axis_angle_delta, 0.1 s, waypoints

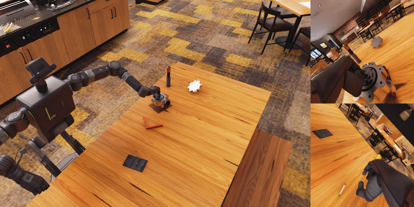R 428 -403 303, 0 0 -100, 94 34 0, 11, tips 17 29 106, 17 65 108, 6 44 74, -10 40 66, -21 39 60. L 437 678 121, 10 33 -94, 1 -94 -33, 0, tips 21 -44 81, 18 -48 125, 6 -43 74, -10 -40 66, -22 -39 59. Base. Camera 1228 -563 1383, -41 61 -67, 84 54 -2

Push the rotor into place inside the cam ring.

right position: 0.1 0.0 0.0; rotation: 0.76 0.63 0.17 0.7; gripper: 1.1; thumb: 0.0 -0.1 0.0; index: 0.0 0.1 -0.1; middle: 0.0 0.0 0.0; ring: 0.0 0.0 0.0; little: 0.0 0.0 0.0
left position: 0.1 -0.2 -0.8; rotation: -0.98 0.19 0.00 0.7; thumb: 0.0 0.0 0.0; index: 0.0 0.0 0.0; middle: 0.0 0.0 0.0; ring: 0.0 0.0 0.0
base: 0.0 0.1 0.0
